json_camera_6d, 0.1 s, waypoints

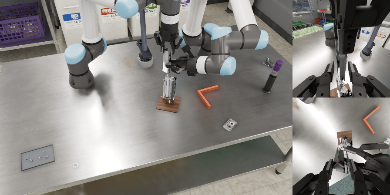R 99 -222 1170, 0 69 73, 93 27 -25, 37. L 122 -162 1206, -77 -12 63, 56 -60 57, 32. Camera 1043, -1 -70 -72
{"right": {"position": [0.099, -0.222, 1.170], "rotation": [0.368, -0.675, 0.640, 0.930, 0.265, -0.254], "gripper": 0.037}, "left": {"position": [0.122, -0.162, 1.206], "rotation": [-0.304, -0.792, -0.530, 0.563, -0.598, 0.571], "gripper": 0.032}}

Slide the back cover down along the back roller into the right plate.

{"right": {"position": [0.099, -0.222, 1.170], "rotation": [0.555, -0.604, 0.572, 0.832, 0.403, -0.382], "gripper": 0.027}, "left": {"position": [0.141, -0.159, 1.191], "rotation": [-0.308, -0.787, -0.535, 0.560, -0.604, 0.567], "gripper": 0.032}}
